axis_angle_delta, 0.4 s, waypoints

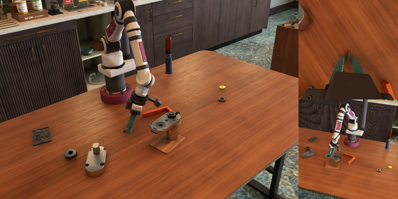R 309 -134 21, -22 -26 -94, -78 63 1, 23. Camera 1208 -676 737, -70 52 -49, 61 79 -5

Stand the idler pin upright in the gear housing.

position: 0.0 0.0 -0.4; rotation: 0.28 -0.81 0.52 0.1
